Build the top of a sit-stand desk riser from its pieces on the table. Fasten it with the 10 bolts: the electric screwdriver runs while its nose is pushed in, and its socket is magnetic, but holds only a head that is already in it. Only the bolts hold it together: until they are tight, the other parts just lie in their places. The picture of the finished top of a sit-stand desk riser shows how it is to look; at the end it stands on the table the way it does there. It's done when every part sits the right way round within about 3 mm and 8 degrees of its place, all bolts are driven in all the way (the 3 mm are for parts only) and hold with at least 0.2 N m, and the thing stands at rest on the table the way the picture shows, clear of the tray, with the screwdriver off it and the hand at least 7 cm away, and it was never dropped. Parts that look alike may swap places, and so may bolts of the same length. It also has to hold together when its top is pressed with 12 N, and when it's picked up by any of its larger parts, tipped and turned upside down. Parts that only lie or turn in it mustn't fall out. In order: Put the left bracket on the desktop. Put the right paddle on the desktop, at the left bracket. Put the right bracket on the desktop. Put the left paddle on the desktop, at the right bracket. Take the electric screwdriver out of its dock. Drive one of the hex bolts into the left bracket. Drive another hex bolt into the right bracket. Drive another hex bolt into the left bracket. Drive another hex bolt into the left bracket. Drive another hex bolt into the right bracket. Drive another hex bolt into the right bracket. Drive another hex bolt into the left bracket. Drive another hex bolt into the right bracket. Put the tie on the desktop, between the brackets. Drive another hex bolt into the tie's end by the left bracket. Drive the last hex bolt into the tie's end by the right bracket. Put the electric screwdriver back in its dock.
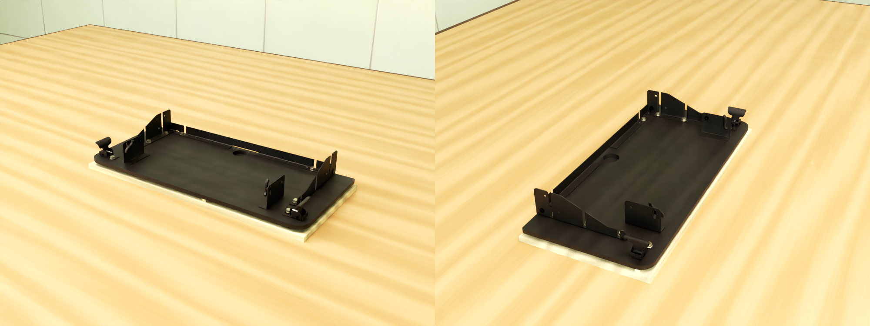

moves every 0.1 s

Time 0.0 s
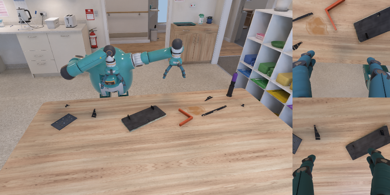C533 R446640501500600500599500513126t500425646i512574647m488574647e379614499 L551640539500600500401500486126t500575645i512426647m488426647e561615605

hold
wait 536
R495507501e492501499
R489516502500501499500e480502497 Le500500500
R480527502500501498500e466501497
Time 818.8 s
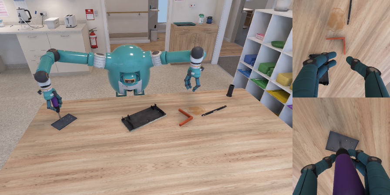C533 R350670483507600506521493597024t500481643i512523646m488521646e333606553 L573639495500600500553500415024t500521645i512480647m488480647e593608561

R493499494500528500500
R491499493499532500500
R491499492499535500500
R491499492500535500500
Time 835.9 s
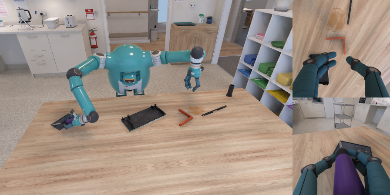C533 R368691469413542525524491597024t500481643i512523646m488521646e385621502 L573639494500600500553500415024t500521645i512480647m488480647e593608561

R498500501
R497500501499500500500
R497499502
R498499502498501500500
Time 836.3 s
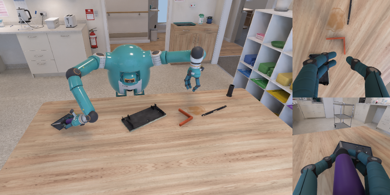C533 R367691469413542525524492597024t500481643i512523646m488521646e384620503 L573639494500600500553500415024t500521645i512480647m488480647e593608561

R499499501496502501500
R500499500494503501500
R500499501493503501500
R500499501493503501500
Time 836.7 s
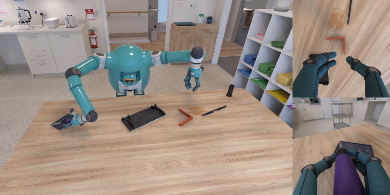C533 R367691470413543525528500596024t500481643i512523646m488521646e383620503 L573639494500600500553500415024t500521645i512480647m488480647e593608561

R499499501493502502500
R499499500494502502500e501496500
R500499500494503501500
R500499500493503501500
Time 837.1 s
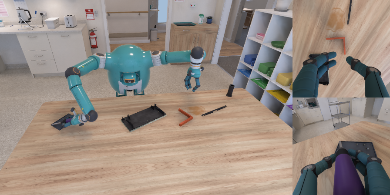C533 R367691470413544524531510594024t500481643i512523646m488521646e383619503 L573639494500600500553500415024t500521645i512480647m488480647e593609561

R499498501492503501500
R499499501492503502500
R500499501492503502500
R500500500494503501500
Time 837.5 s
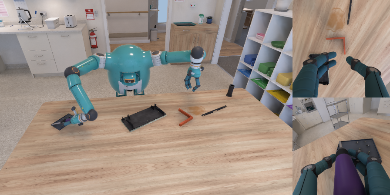C533 R367691470413544523535522591024t500481643i512523646m488521646e382618503 L573639494500600500553500415024t500521645i512480647m488480647e593609561

R499500500496502501500
hold
R500500501499501500500
hold
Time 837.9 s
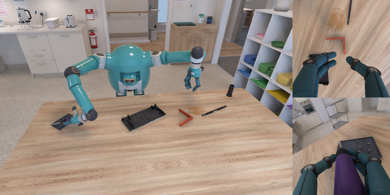C533 R367691470413545523537526589024t500481643i512523646m488521646e382618503 L573639494500600500553500415024t500521645i512480647m488480647e593609561

R500499500500500500500
hold
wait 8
R501499500
R503498499
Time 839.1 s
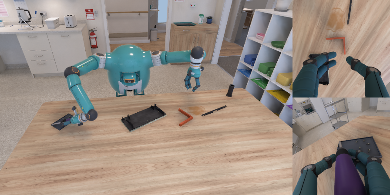C533 R367691470413545523537526589024t500481643i512524646m488521646e382618503 L573639494500600500553500415024t500521645i512480647m488480647e593609561

R508496498
R513495497
R515495496
R514496496
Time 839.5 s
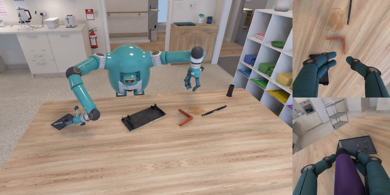C533 R372689469413545523537526589024t500481643i512524646m488521646e385619502 L573639494500600500553500415024t500521645i512480647m488480647e593609561

R511497497
R507498498
R504498499
hold
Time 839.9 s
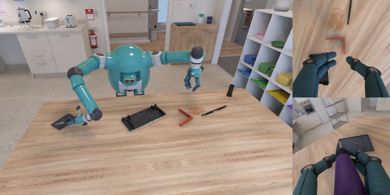C533 R375688468413545523537526589024t500481643i512524646m488521646e387619502 L573639494500600500553500415024t500521645i512480647m488480647e593609561

hold
R500500500
hold
hold
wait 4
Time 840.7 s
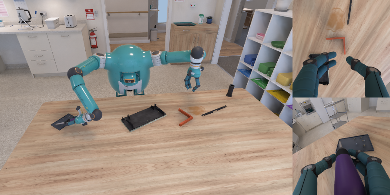C533 R375689468413545523537526589024t500481643i512524646m488521646e387619502 L573639494500600500553500415024t500521645i512480647m488480647e593609561

hold
hold
hold
hold
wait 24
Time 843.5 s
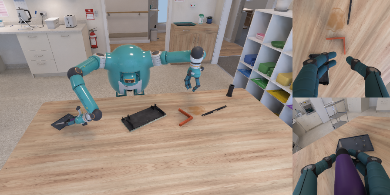C533 R375689468413545523537526589024t500481643i512524646m488521646e387619502 L573639494500600500553500415024t500521645i512480647m488480647e593609561

hold
hold
hold
hold
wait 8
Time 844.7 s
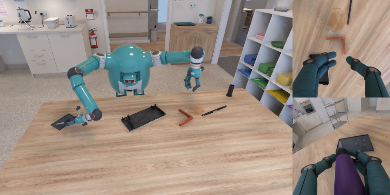C533 R375689468413545523537526589024t500481643i512524646m488521646e387619502 L573639494500600500553500415024t500521645i512480647m488480647e593609561

hold
hold
hold
hold
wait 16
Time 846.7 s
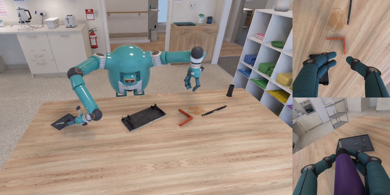C533 R375689468413545523537526589024t500481643i512524646m488521646e387619502 L573639494500600500553500415024t500521645i512480647m488480647e593609561

hold
hold
hold
hold
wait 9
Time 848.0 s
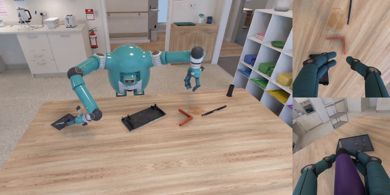C533 R375689468413545523537526589024t500481643i512524646m488521646e387619502 L573639494500600500553500415024t500521645i512480647m488480647e593609561

hold
R500490500
R501478500
R511469502499498497500e497475504
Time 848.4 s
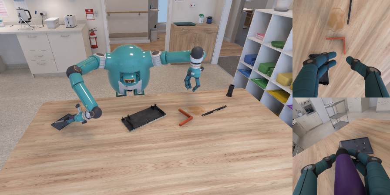C533 R375683468414545522537526589024t500481643i512524646m488521646e386616502 L573639494500600500553500415024t500521645i512480647m488480647e593609561

R524466505499495495500e504465506
R537469508499492492500e509464506 Le500497501
R545476509499491490500
R547485512500489489500e509479505
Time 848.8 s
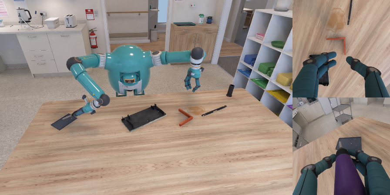C533 R391672471418556511528523593024t500481643i512524646m488521646e388603505 L573639494500600500553500415024t500521645i512480647m488480647e593609561

R546479509499488488500e512470508
R544483511500488487500
R543483511501487486500e503479508
R541484510502486485500
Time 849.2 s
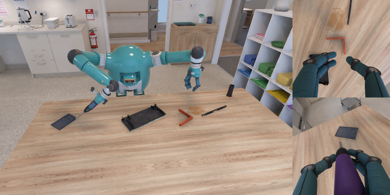C533 R411665475430571496513519597024t500481643i512524646m488521646e392592508 L573639494500600500553500415024t500521645i512480647m488480647e593609561

R539484509503486485500
R536485507504485485500
R535485505504485485500e495490506
R534485503505485485500
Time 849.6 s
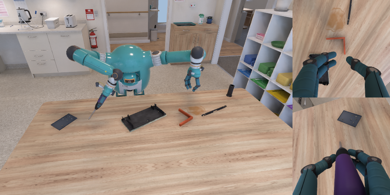C533 R427659478449585487495512599024t500481643i512524646m488521646e390588511 L573639494500600500553500415024t500521645i512480647m488480647e593608561

R534486502506484485500
R534488500507484485500
R534489497508485486500
R534490495509485487500
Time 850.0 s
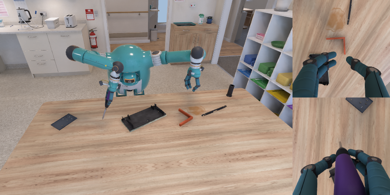C533 R442654478472595488473505596024t500481643i512524646m488521646e389587511 L573639494500600500553500415024t500521645i512480647m488480647e593608561

R536492494509485487500
R537493492509486488500
R537494490509487490500
R539496490509487491500
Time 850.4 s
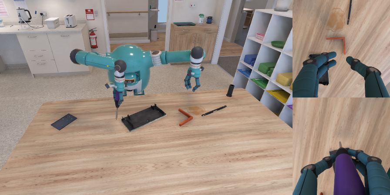C533 R459652474489599497454497589024t500481643i512523646m488521646e396592507 L573639494500600500553500415024t500521645i512480647m488480647e593608561

R541498490508488492500e532510492
R542503490507490493500
R541510490507491493500
R530520492506493495500
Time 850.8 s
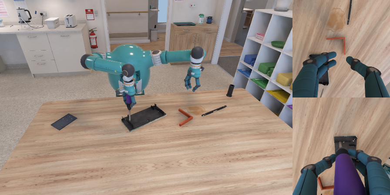C533 R477655470499600508441493580024t500481643i512523646m488521646e411598504 L573639495500600500553500415024t500521645i512480647m488480647e593608561

R515524495503496497500
R505522498t500525488e504510498
R501516499
R500508500
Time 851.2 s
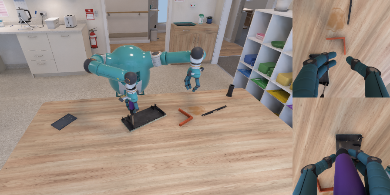C533 R479664469501599510439492579024t500481643i512523646m488521646e415604503 L573639494500600500553500415024t500521645i512480647m488480647e593609561

R500500500
hold
hold
hold
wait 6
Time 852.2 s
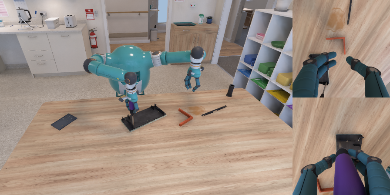C533 R479664469501600510439493579024t500481643i512523646m488521646e415604502 L573639494500600500553500415024t500521645i512480647m488480647e593609561

hold
hold
hold
hold
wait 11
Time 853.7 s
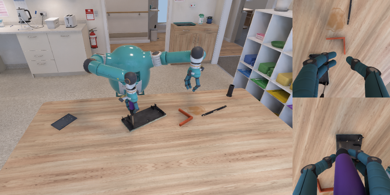C533 R479664469501600510439493579024t500481643i512523646m488521646e415604503 L573639494500600500553500415024t500521645i512480647m488480647e593609561

hold
hold
hold
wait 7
Ri500474490
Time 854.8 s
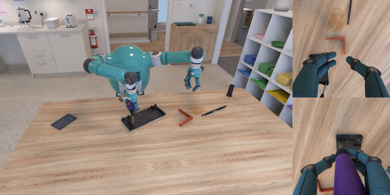C533 R479664469501600510439493579024t500481643i512523646m488521646e415604503 L573639494500600500553500415024t500521645i512480647m488480647e593609561

hold
hold
hold
hold
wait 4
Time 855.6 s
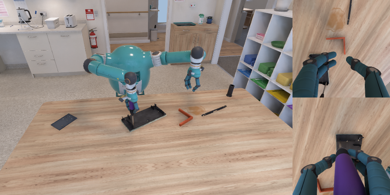C533 R479664469501600510439493579024t500481643i512523646m488521646e415604503 L573639494500600500553500415024t500521645i512480647m488480647e593609561

hold
hold
hold
hold
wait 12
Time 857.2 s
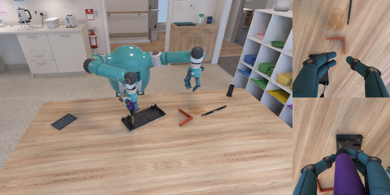C533 R479664469501600510439493579024t500481643i512523646m488521646e415604503 L573639494500600500553500415024t500521645i512480647m488480647e593609561

hold
hold
hold
hold
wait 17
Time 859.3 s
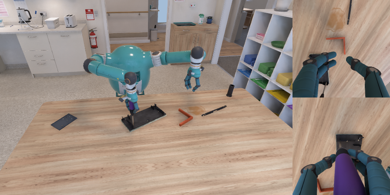C533 R479664469501600510439493579024t500481643i512523646m488521646e415604503 L573639494500600500553500415024t500521645i512480647m488480647e593609561

hold
hold
hold
hold
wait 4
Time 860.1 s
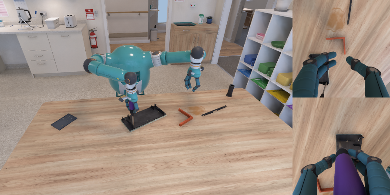C533 R479664469501600510439493579024t500481643i512523646m488521646e415604503 L573639494500600500553500415024t500521645i512480647m488480647e593609561

hold
hold
hold
hold
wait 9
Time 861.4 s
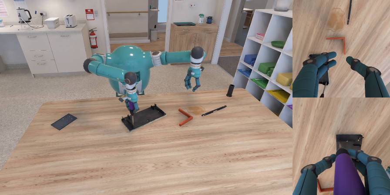C533 R479664469501600510439493579024t500481643i512523646m488521646e415604502 L573639494500600500553500415024t500521645i512480647m488480647e593609561

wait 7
Ri500474489
hold
hold
hold
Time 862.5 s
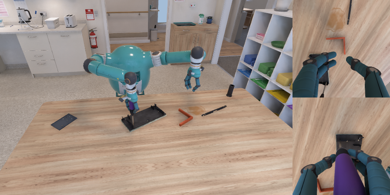C533 R479664469501600510439493579024t500481643i512523646m488521646e415604503 L573639494500600500553500415024t500521645i512480647m488480647e593609561

hold
hold
hold
hold
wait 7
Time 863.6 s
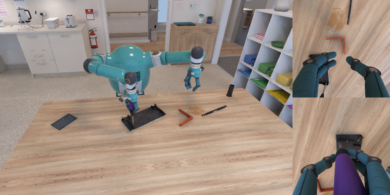C533 R479664469501600510439493579024t500481643i512523646m488521646e415604503 L573639494500600500553500415024t500521645i512480647m488480647e593609561

hold
hold
hold
hold
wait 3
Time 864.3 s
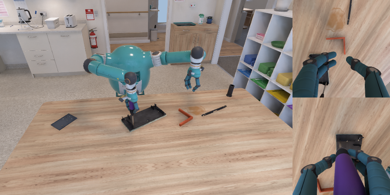C533 R479664469501600510439493579024t500481643i512523646m488521646e415604503 L573639494500600500553500415024t500521645i512480647m488480647e593609561

hold
hold
hold
hold
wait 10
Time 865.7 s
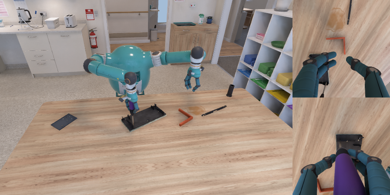C533 R479664469501600510439493579024t500481643i512523646m488521646e415604502 L573639494500600500553500415024t500521645i512480647m488480647e593609561

hold
hold
hold
hold
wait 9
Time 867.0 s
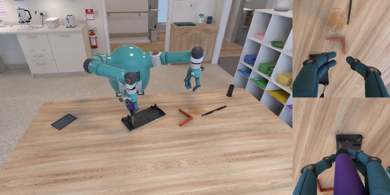C533 R479664469501600510439493579024t500481643i512523646m488521646e415604503 L573639494500600500553500415024t500521645i512480647m488480647e593609561

hold
hold
hold
hold
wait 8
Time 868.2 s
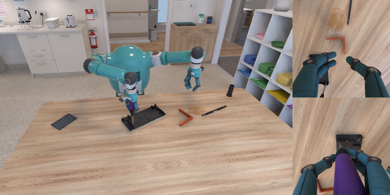C533 R479664469501600510439493579024t500481643i512523646m488521646e415604503 L573639494500600500553500415024t500521645i512480647m488480647e593609561

hold
hold
hold
hold
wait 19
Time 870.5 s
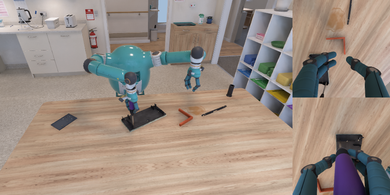C533 R479664469501600510439493579024t500481643i512523646m488521646e415604503 L573639494500600500553500415024t500521645i512480647m488480647e593609561

hold
hold
hold
hold
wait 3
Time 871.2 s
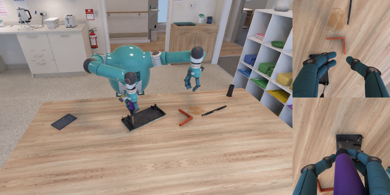C533 R479664469501600510439493579024t500481643i512523646m488521646e415604502 L573639494500600500553500415024t500521645i512480647m488480647e593609561

hold
hold
hold
hold
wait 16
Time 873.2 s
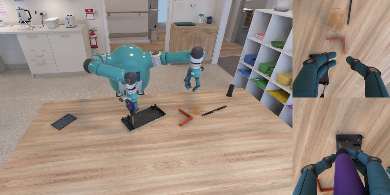C533 R479664469501600510439493579024t500481643i512523646m488521646e415604502 L573639494500600500553500415024t500521645i512480647m488480647e593609561

hold
hold
hold
hold
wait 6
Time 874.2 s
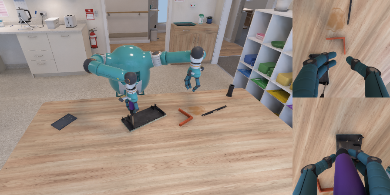C533 R479664469501600510439493579024t500481643i512523646m488521646e415604502 L573639494500600500553500415024t500521645i512480647m488480647e593609561

hold
hold
hold
hold
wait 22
